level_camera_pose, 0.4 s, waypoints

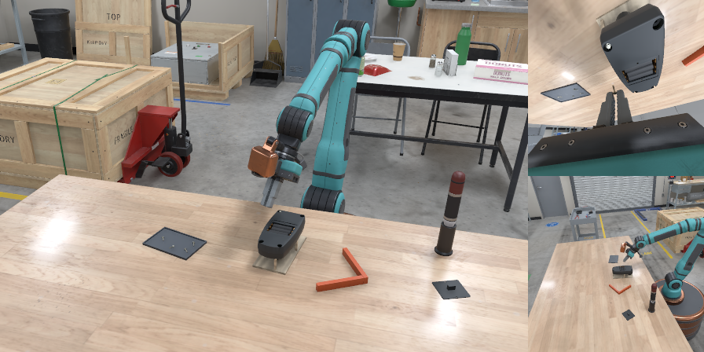R 17 658 1169, -32 81 -49, 84 1 -54, 6. Camera 787, 1 44 90, 100 -1 0
R504665542468581451584501446006

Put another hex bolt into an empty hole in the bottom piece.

R516665544433561457555501416000
